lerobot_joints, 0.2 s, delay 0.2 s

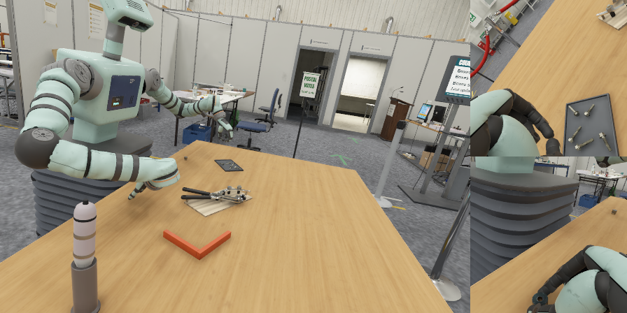R joints 39 61 -49 102 146 -107 -18, 300 -229 23, -59 -14 -80, -23 97 0, 5, tips 13 26 105, 13 50 106, 6 37 56. L joints 19 58 -4 125 78 -92 51, 463 300 112, 0 0 -100, -97 25 0, 0, tips 15 -32 90, 15 -47 91, 6 -37 62. Torso joints 205. Base. Camera 739 -944 449, -16 94 -30, 97 21 14
{"right_j1.pos": 39.5, "right_j2.pos": 60.7, "right_j3.pos": -49.2, "right_j4.pos": 101.9, "right_j5.pos": 146.2, "right_j6.pos": -107.4, "right_j7.pos": -18.1, "right_grip.pos": 6, "right_thumb_x.pos": 13.3, "right_thumb_y.pos": 25.8, "right_thumb_z.pos": 104.8, "right_index_x.pos": 13.2, "right_index_y.pos": 49.7, "right_index_z.pos": 106.1, "right_middle_x.pos": 5.6, "right_middle_y.pos": 37.3, "right_middle_z.pos": 55.6, "left_j1.pos": 18.7, "left_j2.pos": 57.6, "left_j3.pos": -4.4, "left_j4.pos": 124.7, "left_j5.pos": 77.5, "left_j6.pos": -92.4, "left_j7.pos": 50.8, "left_grip.pos": 0, "left_thumb_x.pos": 15.0, "left_thumb_y.pos": -31.7, "left_thumb_z.pos": 90.3, "left_index_x.pos": 15.5, "left_index_y.pos": -47.2, "left_index_z.pos": 91.4, "left_middle_x.pos": 5.6, "left_middle_y.pos": -36.9, "left_middle_z.pos": 62.1, "t1.pos": 204.8, "forward.pos": 0.0, "left.pos": 0.0, "turn_left.pos": 0.0}

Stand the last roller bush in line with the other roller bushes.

{"right_j1.pos": 43.1, "right_j2.pos": 57.7, "right_j3.pos": -54.4, "right_j4.pos": 94.5, "right_j5.pos": 152.1, "right_j6.pos": -112.3, "right_j7.pos": -15.4, "right_grip.pos": 0, "right_thumb_x.pos": 13.4, "right_thumb_y.pos": 32.8, "right_thumb_z.pos": 103.0, "right_index_x.pos": 14.4, "right_index_y.pos": 42.1, "right_index_z.pos": 103.9, "right_middle_x.pos": 5.6, "right_middle_y.pos": 37.2, "right_middle_z.pos": 55.4, "left_j1.pos": 18.6, "left_j2.pos": 57.6, "left_j3.pos": -4.3, "left_j4.pos": 124.8, "left_j5.pos": 77.6, "left_j6.pos": -92.3, "left_j7.pos": 50.8, "left_grip.pos": 0, "left_thumb_x.pos": 14.7, "left_thumb_y.pos": -31.3, "left_thumb_z.pos": 90.9, "left_index_x.pos": 15.5, "left_index_y.pos": -47.2, "left_index_z.pos": 91.5, "left_middle_x.pos": 5.6, "left_middle_y.pos": -36.9, "left_middle_z.pos": 62.3, "t1.pos": 204.8, "forward.pos": 0.0, "left.pos": 0.2, "turn_left.pos": 0.0}
